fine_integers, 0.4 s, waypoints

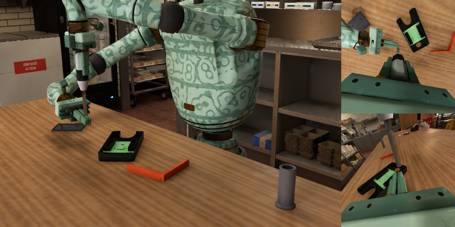R 572 -54 855, 1 97 -26, 100 -1 -1, 2. L 580 -39 1027, 0 0 -100, 0 100 0, 33. Base. Camera 1209 1150 1266, -61 -74 -28, -76 64 -2
57165,-5372,85453,-14100,-13916,-10732,155,57961,-3900,102651,43,-31407,-2,3344,0,0,0

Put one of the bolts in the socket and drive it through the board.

57156,-5379,85467,-14090,-13943,-10663,0,57425,-4085,102189,29,-31499,-64,2339,-5,-5,-3
